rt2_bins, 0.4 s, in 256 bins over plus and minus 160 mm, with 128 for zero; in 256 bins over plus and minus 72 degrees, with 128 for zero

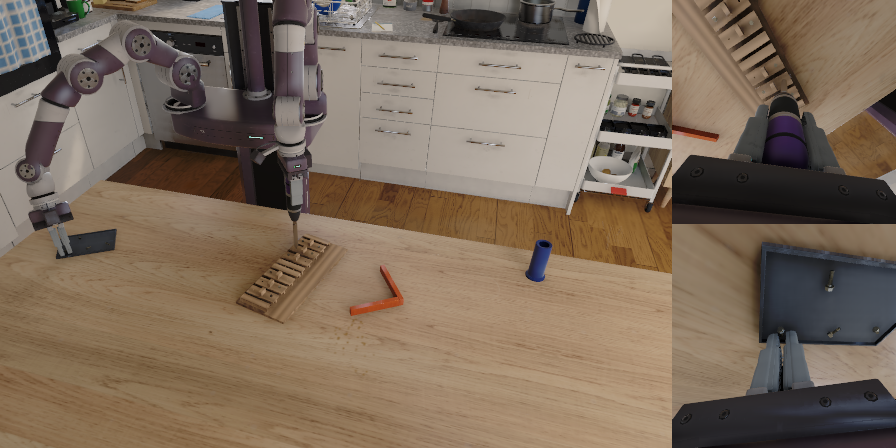R 514 -356 21, 27 30 -91, -74 68 0, 7. L 365 247 187, 0 0 -100, -83 -56 0, 36. Base. Camera 1396 602 876, -79 -19 -58, -23 97 0

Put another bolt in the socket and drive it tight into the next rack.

0 128 128 128 128 128 128 231 128 128 126 128 128 128 185 128 128 128
